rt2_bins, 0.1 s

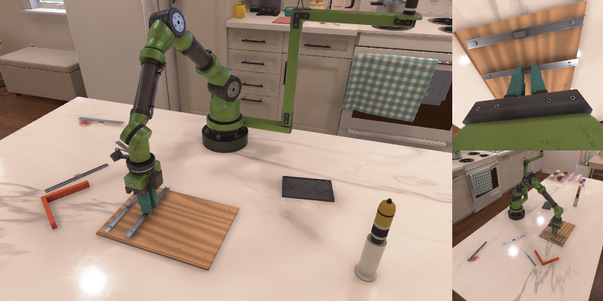R 433 -65 34, 0 0 -100, -100 3 0, 17. Camera 988 351 632, -79 -28 -54, -33 95 -1

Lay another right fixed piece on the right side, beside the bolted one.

0 128 128 126 128 128 128 255
